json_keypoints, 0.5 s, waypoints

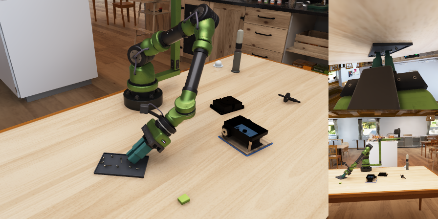R 307 -276 25, -29 -71 -64, 92 -38 0, 13. Camera 875 -647 553, -66 58 -48, 66 75 0
{"arm": {"points": [342.5, -190.9, 102.2, 292.1, -269.4, 24.9, 322.6, -281.9, 24.7]}}

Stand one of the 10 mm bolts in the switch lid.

{"arm": {"points": [342.2, -190.5, 97.9, 294.5, -270.1, 20.5, 320.4, -280.6, 20.4]}}
